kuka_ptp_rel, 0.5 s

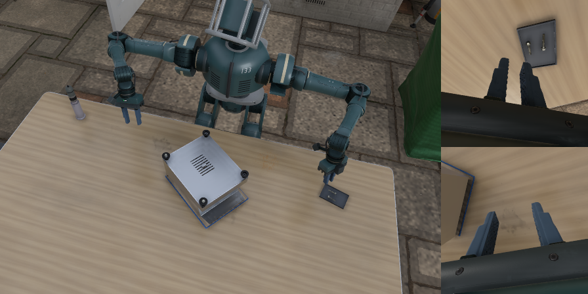R joints 119 93 -104 125 -84 81 38, 376 -358 206, 33 18 -93, -5 -98 -21, 46. L joints 74 88 -72 107 -100 86 63, 402 491 140, 16 13 -98, -70 72 -2, 17. Torso joints 315. Base. Camera 1210 154 1332, -58 -9 -81, -23 97 6

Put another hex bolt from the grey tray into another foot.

L: PTP_REL {A1 -8.78, A2 -2.46, A3 -5.44, A4 -7.64, A5 -3.57, A6 -10.41, A7 12.62}
